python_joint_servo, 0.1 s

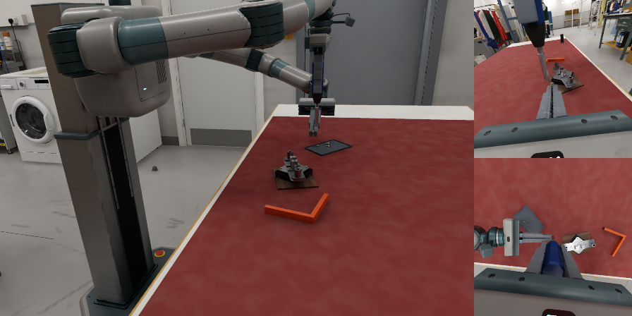R joints 95 -12 -82 64 -89 98 -102, 598 197 252, -1 0 -100, -3 -100 0, 34. L joints 59 58 -79 89 -32 56 -95, 585 213 100, 0 -93 -38, -100 0 0, 3. Torso joints 674. Base. Camera 672 -957 488, -28 88 -38, 96 27 -6
right.servo_j([1.649, -0.203, -1.435, 1.117, -1.555, 1.713, -1.785])
right.gripper.move(0.034)
left.servo_j([1.030, 1.019, -1.385, 1.547, -0.567, 0.970, -1.655])
left.gripper.move(0.003)
torso.move(0.674)
base.move(0.000, 0.000, 0.000)

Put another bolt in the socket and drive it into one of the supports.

right.servo_j([1.654, -0.212, -1.436, 1.106, -1.558, 1.711, -1.821])
right.gripper.move(0.024)
left.servo_j([1.029, 1.018, -1.384, 1.547, -0.566, 0.971, -1.656])
left.gripper.move(0.000)
